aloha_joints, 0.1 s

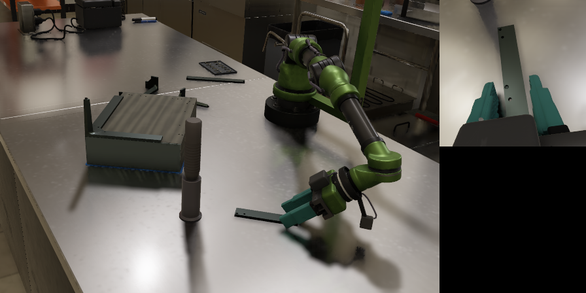R joints -60 81 23 32 -108 117 82, 368 443 20, 56 -52 -64, -68 -73 0, 40. Camera 977 1098 604, -49 -75 -44, -85 52 5
[-1.046, 1.406, 0.406, 0.562, -1.882, 2.047, 1.437, 0.42]

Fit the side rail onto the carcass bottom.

[-1.046, 1.406, 0.406, 0.562, -1.882, 2.047, 1.437, 0.00]
